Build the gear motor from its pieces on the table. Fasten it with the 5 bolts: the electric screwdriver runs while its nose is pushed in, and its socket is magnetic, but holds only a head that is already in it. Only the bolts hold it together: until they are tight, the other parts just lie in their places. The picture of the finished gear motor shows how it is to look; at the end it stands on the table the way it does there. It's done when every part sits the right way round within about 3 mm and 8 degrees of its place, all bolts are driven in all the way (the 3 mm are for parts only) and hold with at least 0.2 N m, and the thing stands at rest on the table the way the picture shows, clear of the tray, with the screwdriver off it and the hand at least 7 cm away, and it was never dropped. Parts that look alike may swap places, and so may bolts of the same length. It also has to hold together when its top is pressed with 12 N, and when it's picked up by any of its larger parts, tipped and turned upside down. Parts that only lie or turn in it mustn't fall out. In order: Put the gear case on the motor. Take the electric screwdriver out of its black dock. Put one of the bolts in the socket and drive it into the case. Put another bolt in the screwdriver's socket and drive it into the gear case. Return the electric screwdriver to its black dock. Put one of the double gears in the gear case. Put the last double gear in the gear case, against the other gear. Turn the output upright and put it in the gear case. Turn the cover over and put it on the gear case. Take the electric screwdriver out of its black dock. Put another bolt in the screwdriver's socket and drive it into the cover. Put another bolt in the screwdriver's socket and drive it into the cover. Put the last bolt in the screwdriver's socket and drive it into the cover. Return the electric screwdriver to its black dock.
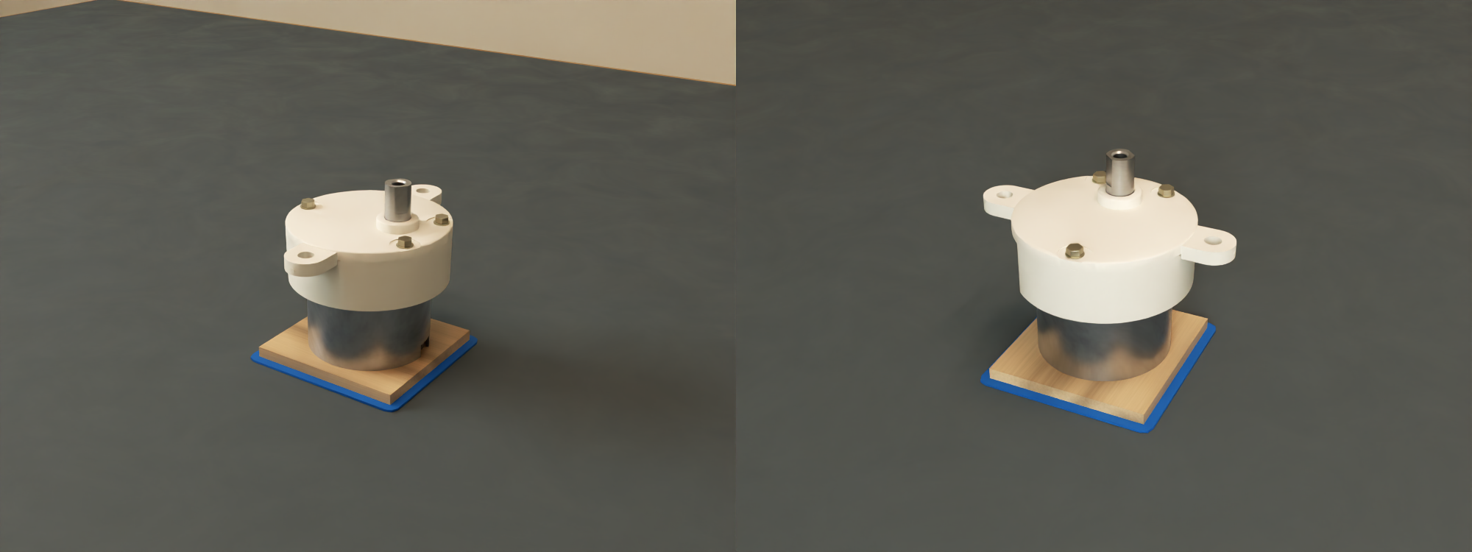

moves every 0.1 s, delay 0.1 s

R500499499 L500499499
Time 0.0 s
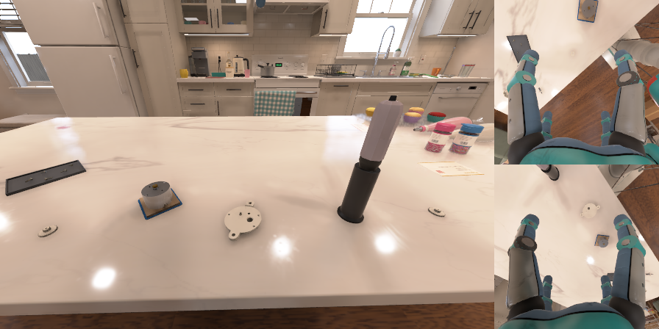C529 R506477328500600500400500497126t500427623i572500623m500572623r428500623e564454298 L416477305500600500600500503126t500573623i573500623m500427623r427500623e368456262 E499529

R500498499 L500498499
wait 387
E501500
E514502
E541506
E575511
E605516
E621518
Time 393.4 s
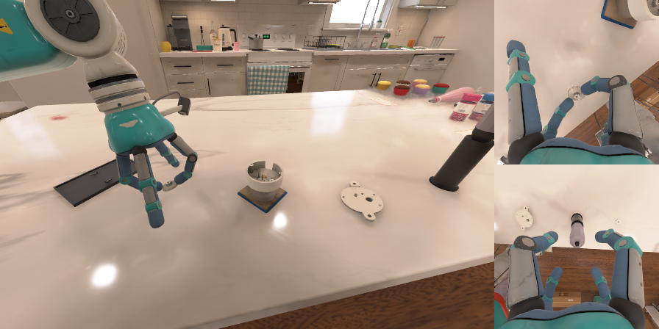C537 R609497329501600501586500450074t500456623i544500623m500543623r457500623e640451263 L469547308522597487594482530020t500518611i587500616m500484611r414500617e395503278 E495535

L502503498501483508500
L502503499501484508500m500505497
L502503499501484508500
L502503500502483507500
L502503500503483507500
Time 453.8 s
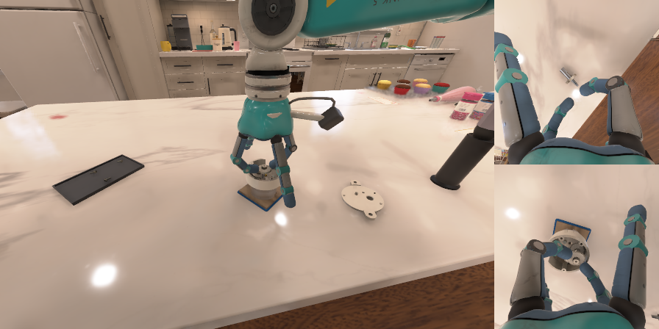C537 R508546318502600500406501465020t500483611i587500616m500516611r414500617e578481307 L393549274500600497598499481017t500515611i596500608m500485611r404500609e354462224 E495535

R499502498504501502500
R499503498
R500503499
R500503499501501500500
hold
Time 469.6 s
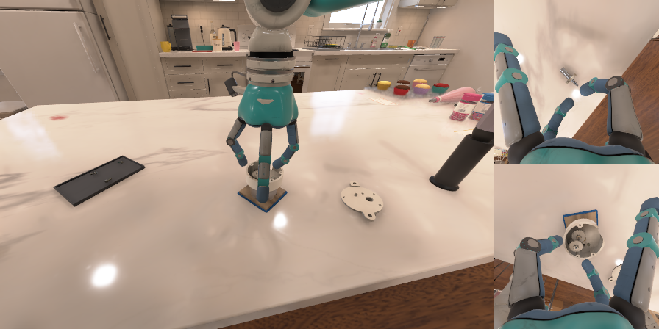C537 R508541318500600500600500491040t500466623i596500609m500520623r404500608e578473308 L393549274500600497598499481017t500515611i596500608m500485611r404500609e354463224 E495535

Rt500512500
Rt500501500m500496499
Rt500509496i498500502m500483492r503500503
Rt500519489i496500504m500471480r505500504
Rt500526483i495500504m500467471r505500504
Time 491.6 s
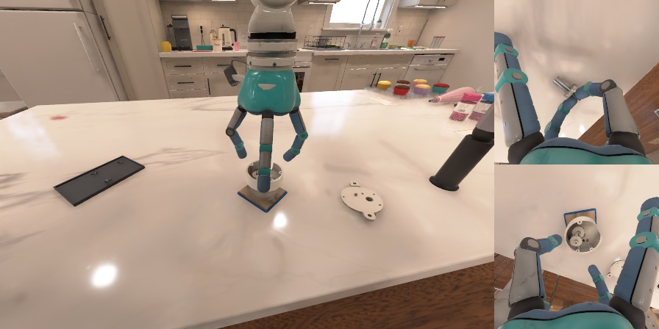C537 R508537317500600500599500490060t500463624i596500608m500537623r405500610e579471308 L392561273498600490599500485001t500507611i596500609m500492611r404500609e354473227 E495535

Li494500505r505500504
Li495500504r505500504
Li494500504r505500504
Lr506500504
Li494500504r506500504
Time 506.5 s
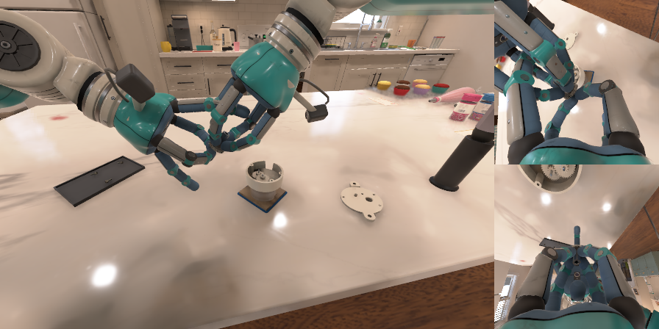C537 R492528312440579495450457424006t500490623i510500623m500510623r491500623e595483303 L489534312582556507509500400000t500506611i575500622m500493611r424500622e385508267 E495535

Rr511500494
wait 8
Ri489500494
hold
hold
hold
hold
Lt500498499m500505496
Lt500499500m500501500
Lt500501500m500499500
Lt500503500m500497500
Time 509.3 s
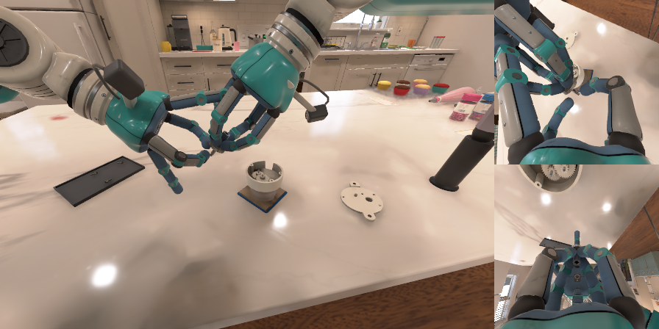C537 R492528312440579495450457425006t500490623i510500623m500509624r491500623e595483303 L484532311582556508509500400018t500516611i596500609m500485611r404500609e382506265 E495535

Rm501487493 L472488497
Rm501487493 L476490497
Rm501487493 L484492497
Rm501487493 L493495498
Rm501487493
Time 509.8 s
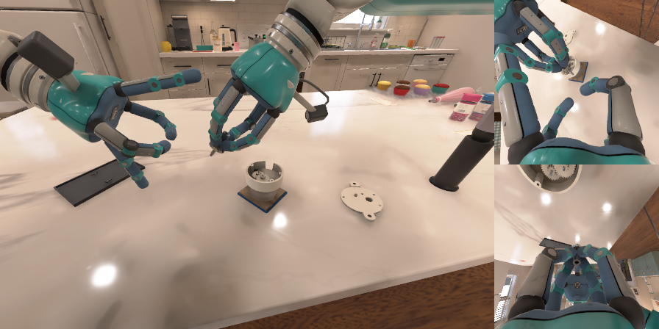C537 R492528312440580495450457424006t500490623i510500623m500509624r491500623e596483303 L474528310582556508509500400018t500516611i596500609m500485611r404500609e375503260 E495535

Rm501487493
Rm501487493
Rm501487493
Rm501487493
Rm501487493
Rm501487493
Rm501487493
Rm501487493
Rm501487493
Rm501487493
Rm501487493
Rm501487493
Rm501487493
Ri488500493m501487493
Rm501487493
Rm501487493
Rm501487493
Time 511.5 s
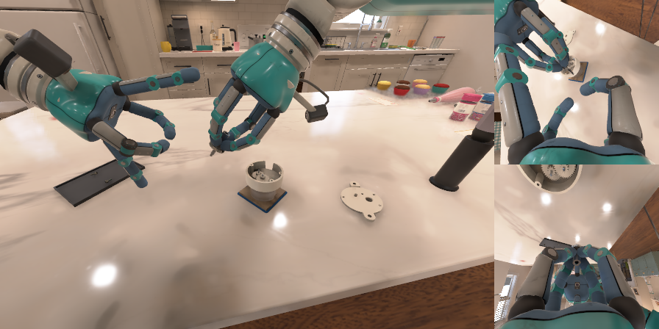C537 R492528312440580495450457424006t500490623i510500623m500509624r491500623e595483303 L474528310582556507509500400018t500516611i596500609m500485611r404500609e375502259 E495535

Rm501487493r510500494
Ri489500494m501487493
Rm501487493
Rm501487493
Rm501487493
Rm501487493
Rm501487493
Rm501487493
Rm501487493
Rm501487493
Rm501487493
Rm501487493
Rm501487493
Rm501487493
Rm501487493r510500495
Rm501487493
Rm501487493
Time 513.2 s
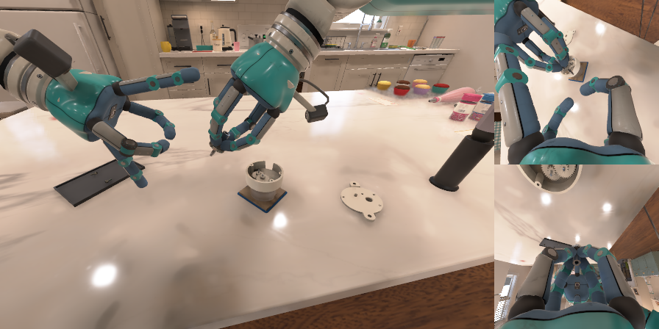C537 R492528312440580495450457425006t500490623i510500623m500509624r490500623e595483303 L474528310582556507509500400018t500516611i596500609m500485611r404500609e375502259 E495535

Rm501487493
Rm501487493
Rm501487493
Rm501487493
Rm501487493
Rm501487493
Rm501487493
Rm501487493
Rm501487493
Rm501487493
Rm501487493
Rm501487493
Rm501487493
Rm501487493
Rm501487493
Rm501487493
R501498500501499499500t500510494i485500491m501484490r514500491 L497497499
R503499501502498497500t500512493i482500489m501480488r518500489 L491493498
R505499501502497495500t500513492i482500488m501480487 L484488497499499501500
R507500501503495493500 L476484497495497502500
R510501502505493492500m501480488 L474484497490493504500
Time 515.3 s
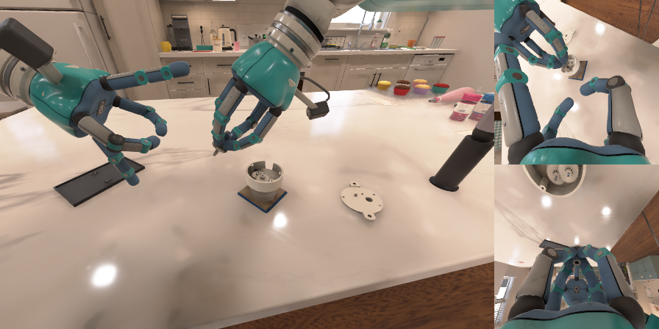C537 R494528313444583495451462422005t500490622i510500622m500509623r491500622e594480304 L469525310582557508510499401018t500516611i596500609m500485611r404500609e371498256 E495535

R512501503505491491500t500512493m501480488 L480489497485489507500
R513500504505490489500m501480488 L488494499482486509500
R514500505505490488500m501480488 L492496499481484509500
R513501505505490488500m501480488 L492497499481483509500
R513500504504489489500m501480488 L492497498482483509500
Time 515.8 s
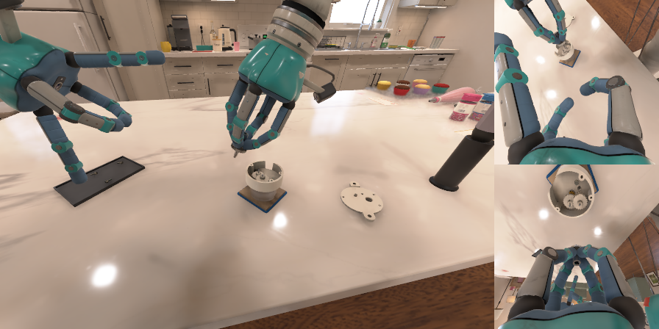C537 R501530316462592495460478411005t500490622i510500622m500509623r491500622e592474306 L460522309571570507535473410018t500516611i596500609m500485611r404500609e368488258 E495535

R514501503504489488500 L493498498483482509500
R515502504503489488500m501480487 L492498499484481509500
R514502504503489488500m501480487 L491498499485481510500
R513503503502489489500m501480487 L492497498486481510500
R510506503502490490500m501480487 L493497498486480510500
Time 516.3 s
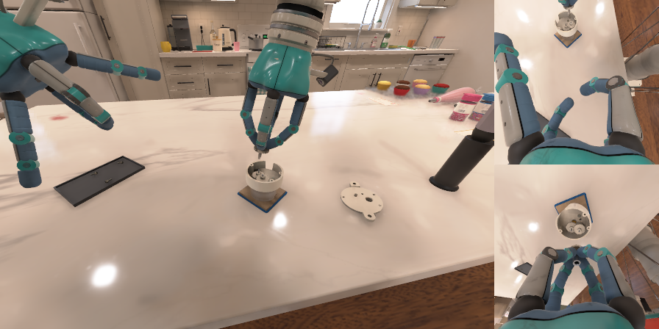C537 R509532318484599495476491403005t500490622i510500622m500509623r491500622e587470307 L455522309555583505568458439018t500516611i596500609m500485611r404500609e368480262 E495535

R508512502501493493500m501480487 L493498499487479509500
R505514501501496496500m501480487 L492498499488478509500
R502513500500498498500m501480487 L492498499489478510500e504487508
R500508500500499499500m501480487 L493498499490478510500
Rm501480487 L493498499490478510500
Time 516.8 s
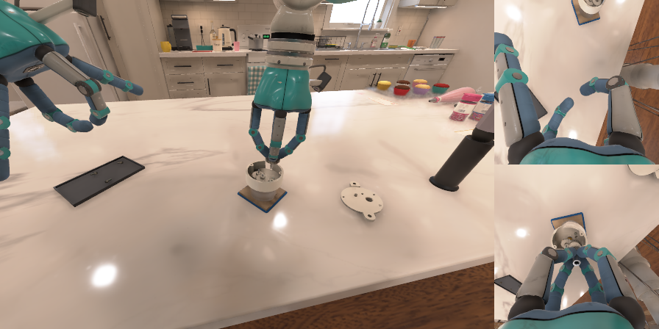C537 R512538319494600495485494401005t500490622i510500622m500509623r491500622e585472307 L451522309540592504590462477018t500516611i596500609m500485611r404500609e370475265 E495535

R500499499m501480487 L492498499491477510500
Rm501480487 L492497499493477510500
Ri482500489m501480487 L492498498493477510500
Rm501480487 L493498499494477510500
Rm501480487 L493499499495476510500
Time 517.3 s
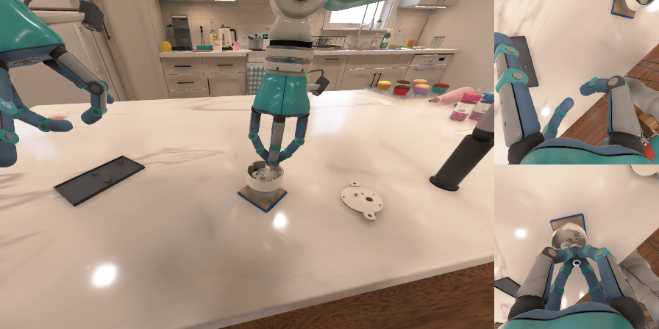C537 R512539319494600495485494401005t500490622i510500622m500509623r491500622e585472307 L446522308521598502595479522018t500516611i596500609m500485611r404500609e373471269 E495535

Rm501480487 L493498498497476510500
Rm501480487 L493498498498478510500
Rm501480487 L494498499498482508500
Rm501480487 L496498499499487506500
Rm501480487 L498499499500493503500
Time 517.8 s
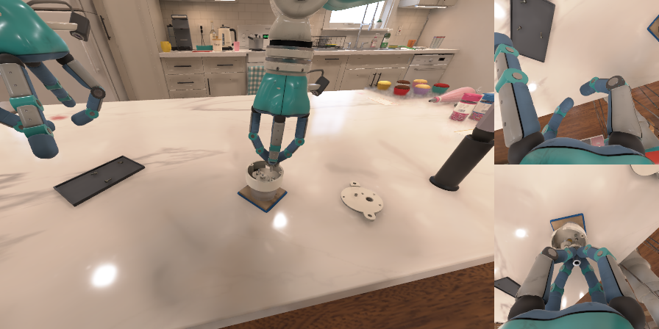C537 R512539319494600495485494401005t500490622i510500622m500509623r491500622e585472307 L441522308502600500579499562018t500516611i596500609m500485611r404500609e377468274 E495535

Rm501480487 L499498499500498501500
Rm501480487 L500498499
Rm501480487
Rm501480487
Rm501480487
Rm501480487
Rm501480487
Rm501480487
Rm501480487
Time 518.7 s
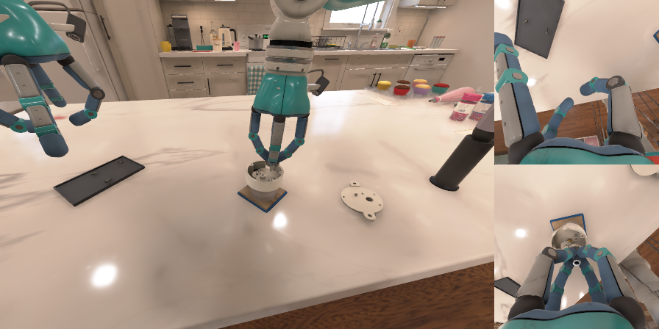C537 R512539319494600495485494401005t500490622i510500622m500509623r491500622e585472307 L441522308500600500577500564018t500516611i596500609m500485611r404500609e377468274 E495535

Rm501480487
Rm501480487
Rm501480487
Rm501480487
Rm501480487
Rm501480487
Rm501480487
Rm501479487
Rm501479487
Rm501479487
Rm501479487
Rm501479487
Rm501479487
Rm501479487
Rm501479487
Rm501479487
Rm501479487
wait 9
Ri483501490
hold
Rm501479486
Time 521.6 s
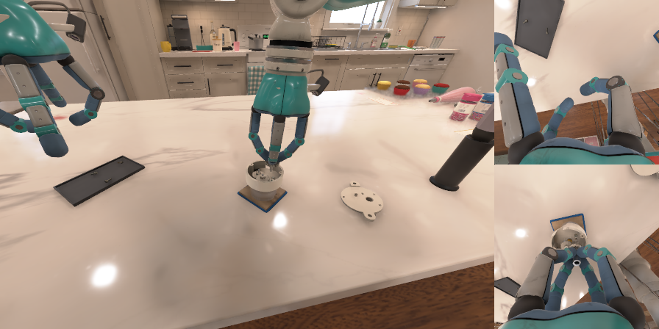C537 R512539319494600495485494401005t500490622i510500622m500509623r491500622e585472307 L441522308500600500577500564018t500516611i596500609m500485611r404500609e377468274 E495535

Ri482501489m501479486r517501490
Rm501479486
Rm501479486
Rm501479486
Rm501479486
Rm501479486
Rm501479486
Rm501479486
Rm501479486
R501499499m501479486
R501501499501499501500m501479486
R502504499501499502500m501479486
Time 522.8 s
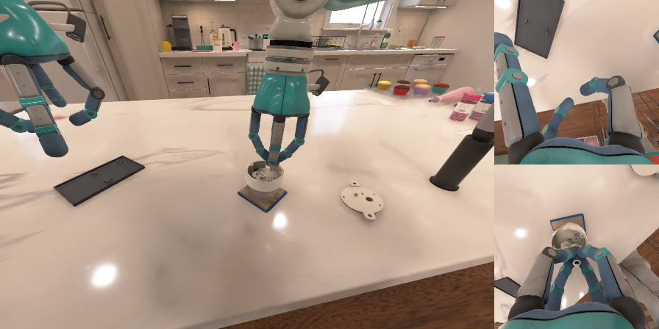C537 R512539319494600495485494401005t500490622i510500622m500509623r491500623e585472307 L441522308500600500577500564018t500516611i596500609m500485611r404500609e377468274 E495535

R501506499m501479486
R500507499m501479486
R500507499m501479486
R500505499m501479486
Rm501479486
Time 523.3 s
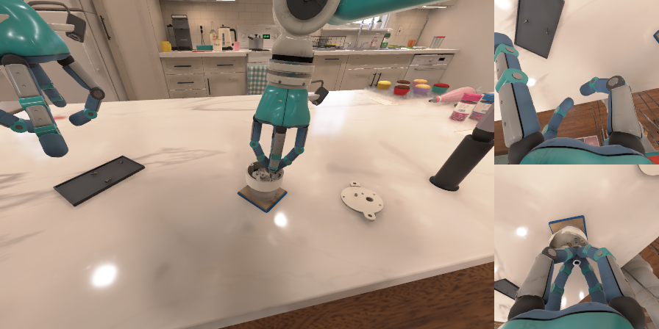C537 R512543319492600496486495401005t500490622i510500622m500509623r491500623e586475307 L441522308500600500577500564018t500516611i596500609m500485611r404500609e377468274 E495535

Rm501479486
Rm501479486
Rm501479486
Rm501479486
Rm501479486
Rm501479486
Rm501479486
Rm501479486
Rm501479486
Rm501479486
Rm501479486
Rm501479486
Rm501479486
Rm501479486
Rm501479486
Rm501479486
Rm501479486
Rm501479486
Rm501479486
Rm501479486
Rm501479486
Rm501479486
Rm501479486
Rm501479486
Rm501479486
Rm501479486
Rm501479486
Rm501479486
Rm501479486
Rm501479486
Rm501479486
Rm501479486
Rm501479486
Rm501479486
Rm501479486
Rm501479486
Rm501479486
Rm501479486
Rm501479486
Rm501479486
Rm501479486
Rm501479486
Rm501479486
R500499499m501479486
R499500499m501479486
Rm501479486
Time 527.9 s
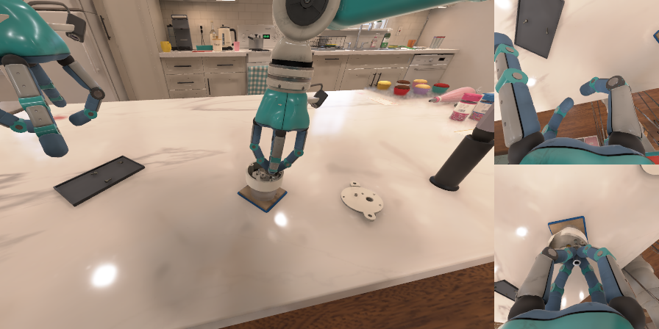C537 R512544319492600496486495401005t500490622i510500622m500509623r491500623e586475307 L441522308500600500577500564018t500516611i596500609m500485611r404500609e377468274 E495535

R500499499m501479486
R501500499m501479486
Rm501479486
R500499499m501479486
Rm501479486
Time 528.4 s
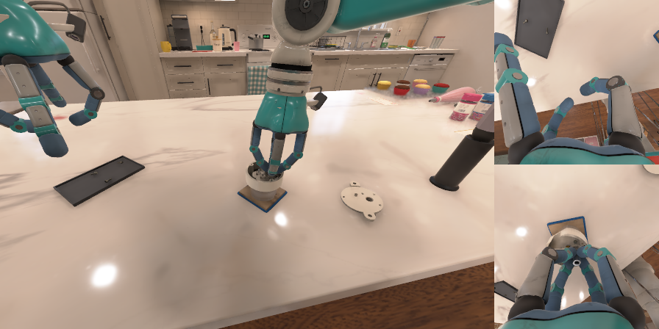C537 R512545319492600496486495401005t500490622i510500622m500509623r491500623e585476307 L441522308500600500577500564018t500516611i596500609m500485611r404500609e377468274 E495535

R500499499m501479486
R500500500m501479486
Rm501479486
Rm501479486
Rm501479486
Rm501479486r516500490
Rm501479486
Rm501479485
Rm501479485
Rm501479486
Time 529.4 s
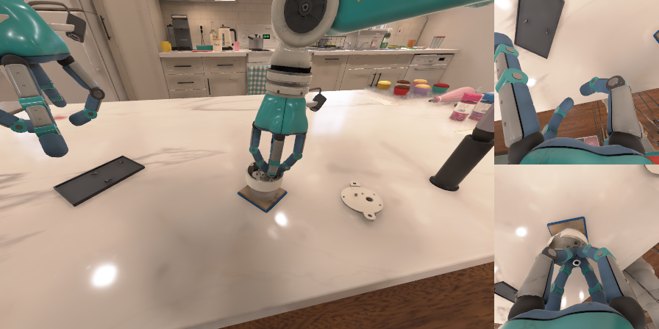C537 R512545319492600496486495401005t500490622i510500622m500509623r491500623e585476307 L441522308500600500577500564018t500516611i596500609m500485611r404500609e377468274 E495535

Rm501479486
Rm501479486
R500498499500498499500m501479486
R500498499500497498500m501479486
R499498499501499498500m501479486
R500498499501503498500m501479486
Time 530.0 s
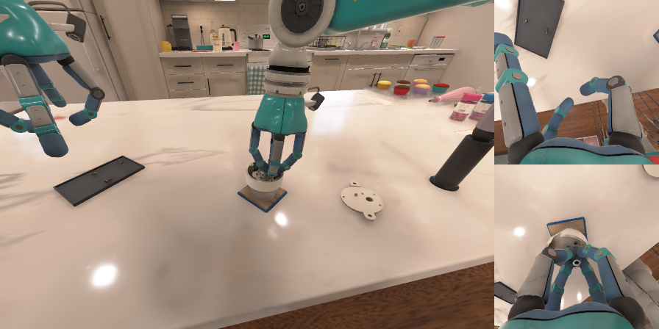C537 R512545319494600495488495401005t500490622i510500622m500509623r491500622e584476307 L441522308500600500577500564018t500516611i596500609m500485611r404500609e377468274 E495535

R500498499501505498500m501479486
Rm501479486
R499499499500500499500m501479486
R499499499500498499500m501479486
R499498499501498499500m501479486
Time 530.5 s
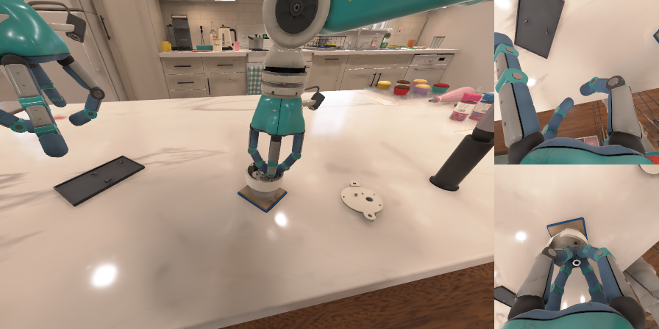C537 R512546319497600497485496401005t500490622i510500622m500509623r491500622e583476307 L441522308500600500577500564018t500516611i596500609m500485611r404500609e377468274 E495535

Rm502479486
R500499498m502479486
Rt500511494i485500491m501482489r514500492
R500498499t500505498i493500497m501492496r506500497
Rt500499500i501500500m500501500r499500500
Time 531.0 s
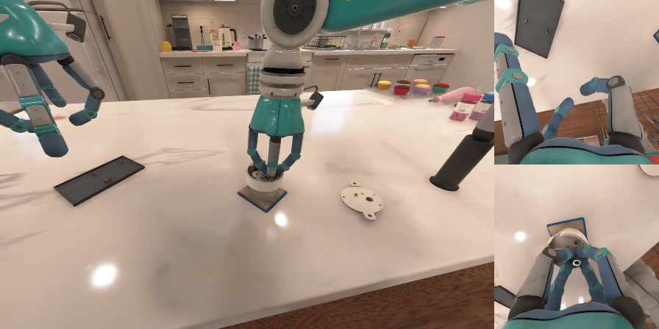C537 R511545319497600497486497401007t500490623i510500623m500510623r490500623e582475307 L441522308500600500577500564018t500516611i596500609m500485611r404500609e377468274 E495535

Rt500498500i502500500m500502500r498500500
Rt500497500i503500500m500503500r497500500
Rt500496500i503500500m500503500r497500500
Ri503500500
Rm500504500r497500500
Ri502500500
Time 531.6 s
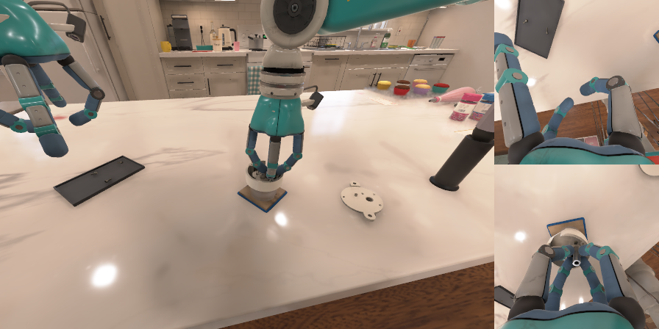C537 R512546319497600497486497401015t500485623i514500623m500513624r487500623e582475307 L441522308500600500577500564018t500516611i596500609m500485611r404500609e377468274 E495535

R500494499t500499500r498500500
R500488499
R500479500e501485501
R501472500r499500500
R501471499
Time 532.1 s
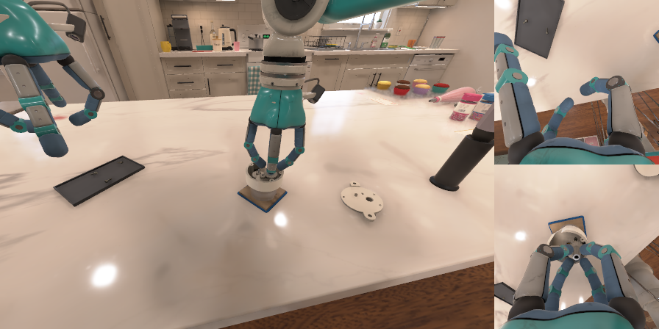C537 R511540319497600497486497401019t500484623i516500623m500516624r484500623e583470308 L441522308500600500577500564018t500516611i596500609m500485611r404500609e377468274 E495535

R501476499
R500484500
hold
hold
hold
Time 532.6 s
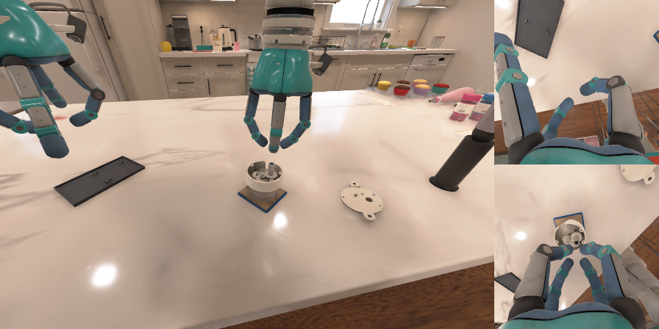C537 R512532319497600497486497401019t500484623i516500623m500516624r484500623e583467308 L441522308500600500577500564018t500516611i596500609m500485611r404500609e377468274 E495535

hold
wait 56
Rt500493503i510500504m500507502r490500503
Rt500476506i536500506m500524505r471500506
Rt500460504i555500499m500543503r440500497
Rt500454498i565500484m500547498r439500489
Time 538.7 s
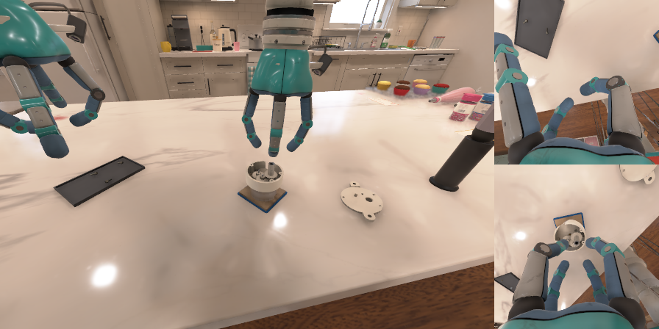C537 R512532319497600497486497401064t500461629i546500629m500538629r455500629e583467308 L441522308500600500577500564018t500516611i596500609m500485611r404500609e377468274 E495535

Rt500466494i546500483m500535494r449500480
Ri525500487m500519495
Ri511500492
Ri506500495r494500495
Ri505500496
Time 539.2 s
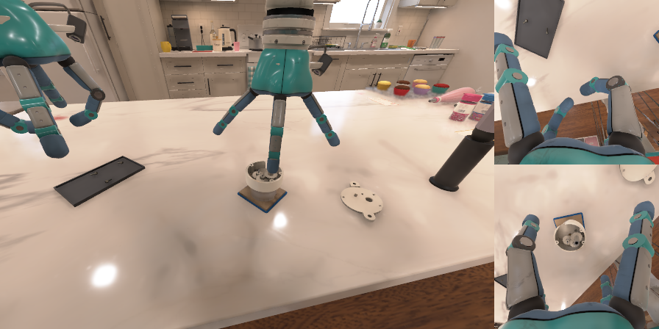C537 R512532319497600497486497401126t500427623i593500612m500572624r406500610e583467308 L441522308500600500577500564018t500516611i596500609m500485611r404500609e377468274 E495535

hold
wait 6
R501498499t500502501m500498500
R507499498t500504501m500496501
R515499498t500509503i499500501m500488504r503500503
R526499497500500499500t500513503i496500504m500482504r505500504
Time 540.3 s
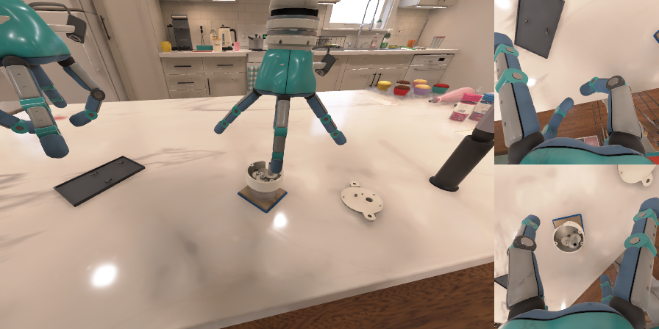C537 R515532319497600497486497401124t500431624i595500609m500568625r404500609e587467307 L441522308500600500577500564018t500516611i596500609m500485611r404500609e377468274 E495535

R535499496501501499500t500513503i493500506m500480504r505500504
R541499495501502499500t500509501r505500504
R544499495t500507500i494500504m500490500r505500504
R545499496501501499500i495500504m500495499r505500504
R545499495501501499500t500505499i496500503m500494498r506500504
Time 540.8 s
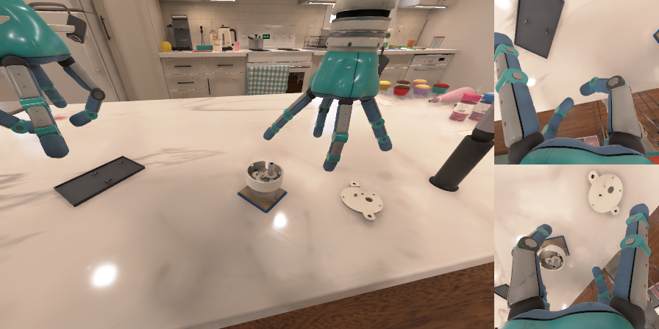C537 R534533317498600499484498401088t500446627i587500616m500547628r411500615e602465302 L441522308500600500577500564018t500516611i596500609m500485611r404500609e377468274 E495535

R544502495500502499500t500489496i508500494m500518495r493500494
R542508496500502499500t500490497i510500492m500517496r492500494
R533516497t500490498m500516497r491500493
R522524498i504500497m500507498r495500496
R510524498i502500498e504509497
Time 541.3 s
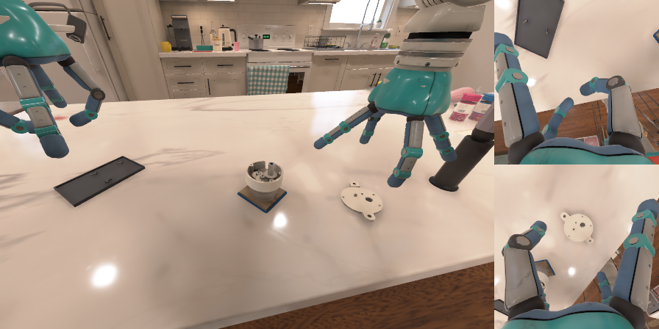C537 R555538315500600499481499402111t500437623i595500610m500561624r405500610e620465291 L441522308500600500577500564018t500516611i596500609m500485611r404500609e377468274 E495535

R504519498
R501510499501500499500
R501504499
hold
hold
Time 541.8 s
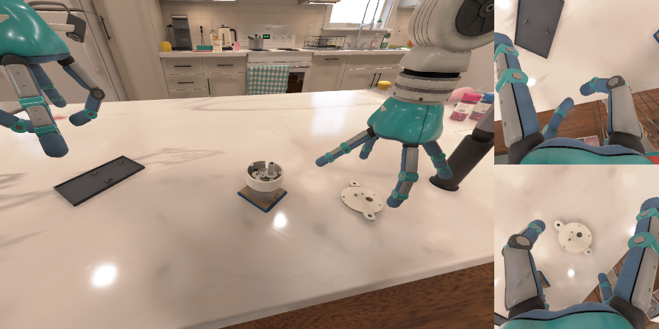C537 R557546315501600500481500402114t500436623i596500609m500563623r404500609e621469291 L441522308500600500577500564018t500516611i596500609m500485611r404500609e377468274 E495535

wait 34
R500501499
R500507500
R500515501
R501521501500500501500
R501522501
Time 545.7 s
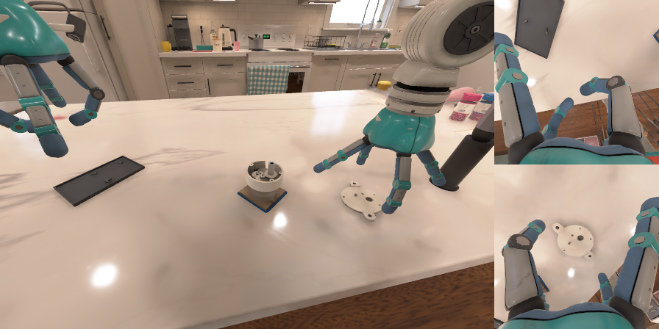C537 R557552316500600500481500402114t500436623i596500609m500563623r404500609e620473291 L441522308500600500577500564018t500516611i596500609m500485611r404500609e377468274 E495535

R500519501
R499515500
R500511500
R500507499
hold
